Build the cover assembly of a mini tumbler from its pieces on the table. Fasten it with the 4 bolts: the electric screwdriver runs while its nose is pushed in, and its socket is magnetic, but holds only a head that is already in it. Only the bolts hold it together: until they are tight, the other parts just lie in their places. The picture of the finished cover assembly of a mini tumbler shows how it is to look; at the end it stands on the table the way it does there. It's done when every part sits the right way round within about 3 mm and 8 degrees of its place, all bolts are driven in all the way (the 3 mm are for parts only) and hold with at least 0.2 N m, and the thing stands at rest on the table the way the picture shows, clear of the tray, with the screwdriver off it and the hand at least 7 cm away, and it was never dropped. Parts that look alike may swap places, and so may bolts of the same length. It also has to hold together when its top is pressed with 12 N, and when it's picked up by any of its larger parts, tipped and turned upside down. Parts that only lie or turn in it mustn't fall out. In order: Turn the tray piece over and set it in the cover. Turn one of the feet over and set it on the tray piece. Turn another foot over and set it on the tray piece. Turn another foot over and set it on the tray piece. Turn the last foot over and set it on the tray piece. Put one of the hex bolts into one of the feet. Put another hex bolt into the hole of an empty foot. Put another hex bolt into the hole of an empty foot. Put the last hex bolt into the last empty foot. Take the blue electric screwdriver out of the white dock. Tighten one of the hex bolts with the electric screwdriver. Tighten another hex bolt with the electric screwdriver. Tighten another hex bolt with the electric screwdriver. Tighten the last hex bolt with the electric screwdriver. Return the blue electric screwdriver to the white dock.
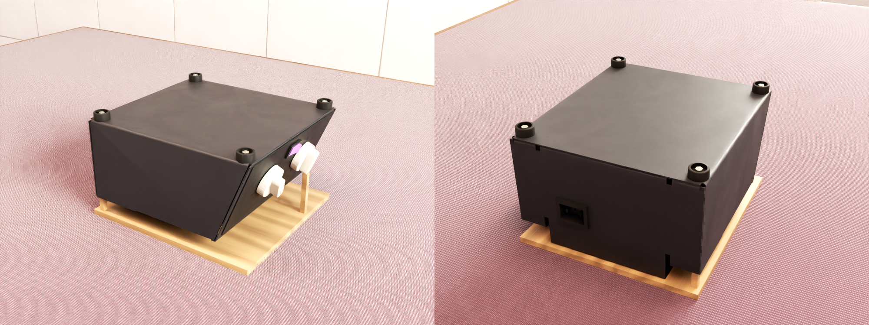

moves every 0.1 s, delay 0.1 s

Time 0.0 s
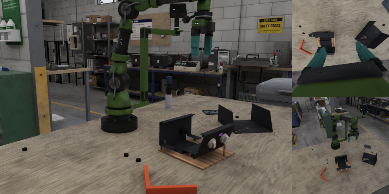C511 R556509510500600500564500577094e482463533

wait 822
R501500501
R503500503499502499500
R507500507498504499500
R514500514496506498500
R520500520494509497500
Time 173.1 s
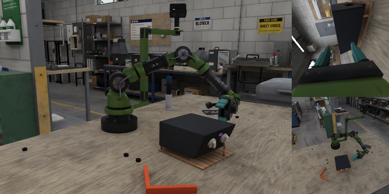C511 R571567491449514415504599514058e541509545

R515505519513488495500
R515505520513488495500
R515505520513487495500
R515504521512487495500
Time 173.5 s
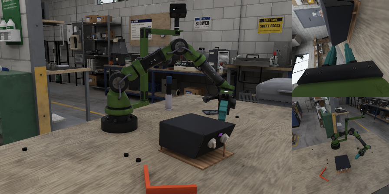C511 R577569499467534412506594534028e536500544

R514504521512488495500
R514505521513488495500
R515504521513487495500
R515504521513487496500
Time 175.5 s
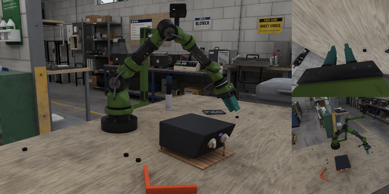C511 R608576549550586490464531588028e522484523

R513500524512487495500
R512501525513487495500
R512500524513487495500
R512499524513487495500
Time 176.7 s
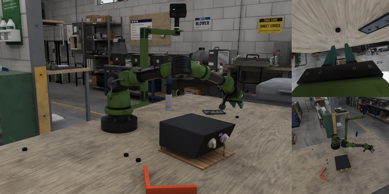C511 R622579578551562560424500565028e534521497

R500510501
R499505500
hold
hold
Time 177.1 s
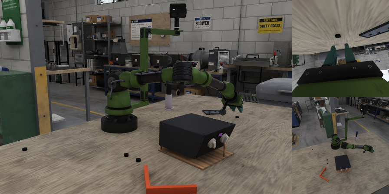C511 R623583579551560562423500564028e535526497

hold
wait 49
R501505500
R501517500
R501524500
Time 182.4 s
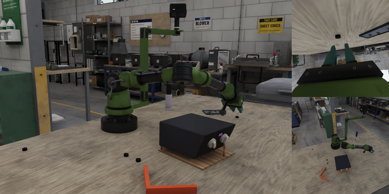C511 R623584579551560562423500564028e535526497

R500516499
R500506499
hold
hold
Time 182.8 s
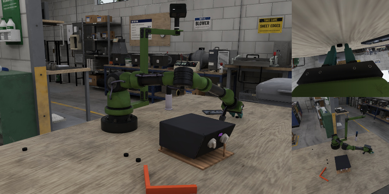C511 R623591579551560562423500564028e536530497

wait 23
R500500500500500500497
hold
hold
hold
R500500500500500500497
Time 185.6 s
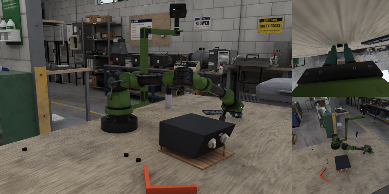C511 R623591579551560562423500564025e536530498

hold
R500500500500500500497
hold
R500500500500500500497
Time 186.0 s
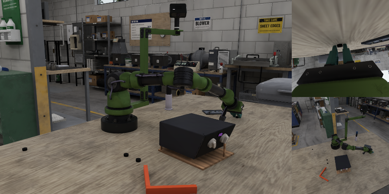C511 R623591579551560562423500564019e536530498

hold
R500500500500500500497
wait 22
R500499500
R500493500
R500485500
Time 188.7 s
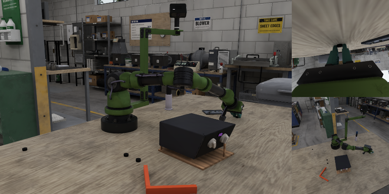C511 R623590579551560562423500564016e536530498

R497476495499500501500
R492471489497500503500
R484475477493500505500
R474484466490500508500
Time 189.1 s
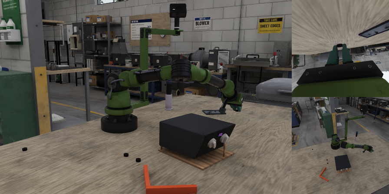C511 R620580575549564560423500564016e534523496

R469489458489500510500
R468490456488499510500
R467491455487499511500
R466491456487500511500e474474491
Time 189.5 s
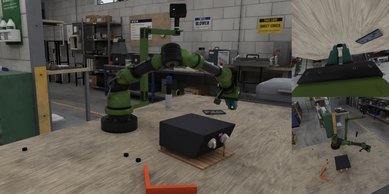C511 R607575557539579547423500564016e524509490

R466490456488500511500
R467490456487500511500
R467489456487499511500
R466489455487499511500
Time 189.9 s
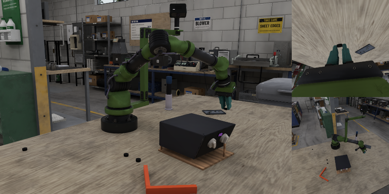C511 R593570538526591531423500564016e512497487

R466490455488500511500
R466491455487500511500e478481504
R466490454487500511500
R466488454487500511500
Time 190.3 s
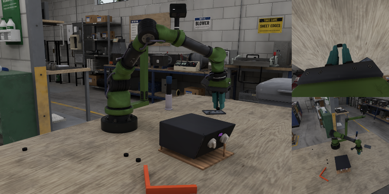C511 R578566519511598513423500564016e502487489

R466488454487500511500
R467488454487500511500e484485510
R466488454487500511500
R466488454487499511500
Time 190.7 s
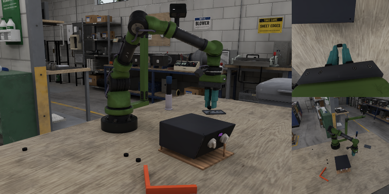C511 R564560499496600495423500564016e493480493

R466488454488500511500
R467489456488500511500e490491509
R475497466490500508500
R484506477493500506500
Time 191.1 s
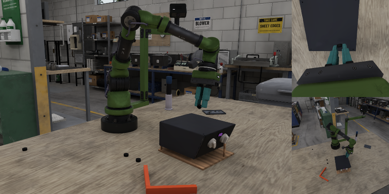C511 R550556481481596478423500564016e488475498

R492511487
R497512496
R500508499
hold
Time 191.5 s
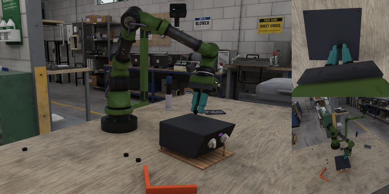C511 R547560476478594474423500564016e488475497

hold
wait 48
R500502500
R500507501
R499511502e504501501
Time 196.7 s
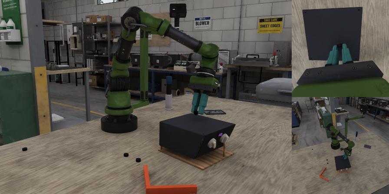C511 R547560476478594474423500564016e488476497

R499510501
hold
hold
hold
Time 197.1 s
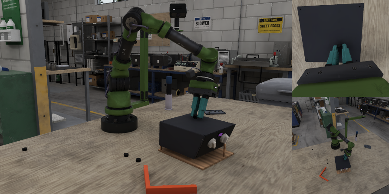C511 R547564477478594474423500564016e490476496

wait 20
R500500500500500500511
hold
hold
hold
hold
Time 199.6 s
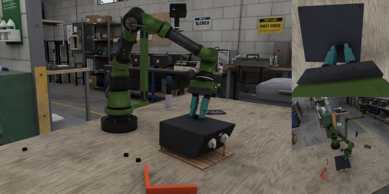C511 R547564477478594474423500564027e490476496

hold
hold
hold
hold
hold
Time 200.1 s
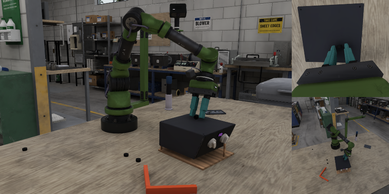C511 R547564477478594474423500564027e490476496

hold
hold
hold
hold
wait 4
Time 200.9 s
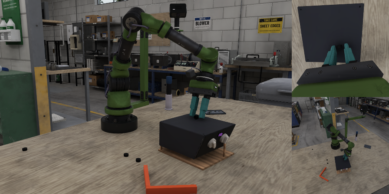C511 R547564477478594474423500564027e490476496

hold
hold
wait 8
R500498500
R500493500
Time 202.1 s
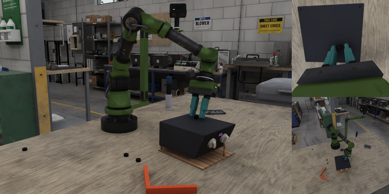C511 R547564477478594474423500564027e490476496

R500489498502500499500
R499490494505500496500
R498493490508500493500
R497498486511500491500
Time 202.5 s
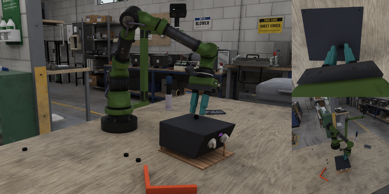C511 R546560475481596478423500564027e487475497

R497501484513500490500
R498502484513500489500
R499503487510500491500
R500506494506500494500
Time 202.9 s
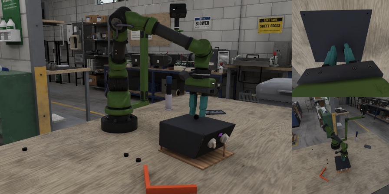C511 R545560468496600496423500564027e478476492

R502507500
R503505504
R505502505
R505499506
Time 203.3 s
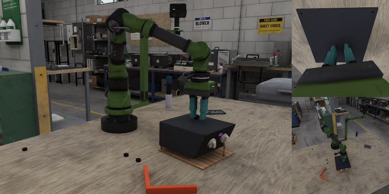C511 R546563469500600500423500564027e476478489

R504496506
R503493505
R502492506
R502495510
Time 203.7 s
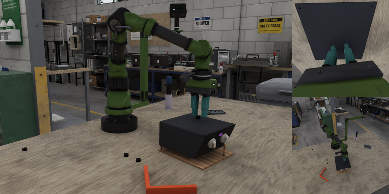C511 R548561471500600500423500564027e477478490

R502499514
R502501516
R502502515
R501501510
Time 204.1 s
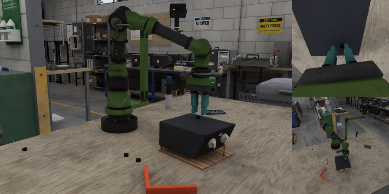C511 R549560477500600500423500564027e477476493

R501501506
hold
hold
hold
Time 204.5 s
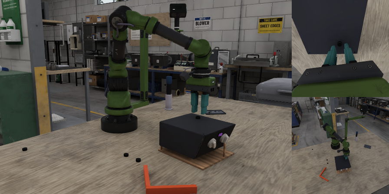C511 R549561479500600500423500564027e478475494

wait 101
R499505499
R499512498
R499514499e504502498
R500508500
